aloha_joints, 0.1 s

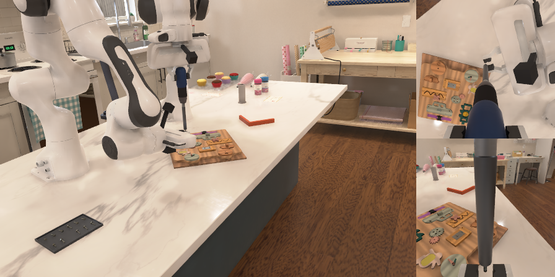R joints -27 17 22 146 90 74 -162, 487 -214 160, 20 97 -15, 98 -21 0, 13. L joints 28 33 34 75 -18 77 30, 489 -201 349, 0 -1 -100, -53 -85 1, 35. Camera 1167 -1151 567, -50 80 -35, 86 51 -6
[0.494, 0.575, 0.592, 1.306, -0.315, 1.351, 0.517, 0.43, -0.477, 0.305, 0.375, 2.549, 1.578, 1.297, -2.833, 0.16]

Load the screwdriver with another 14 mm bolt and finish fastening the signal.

[0.484, 0.565, 0.594, 1.320, -0.310, 1.346, 0.512, 0.31, -0.491, 0.298, 0.359, 2.558, 1.558, 1.302, -2.826, 0.16]
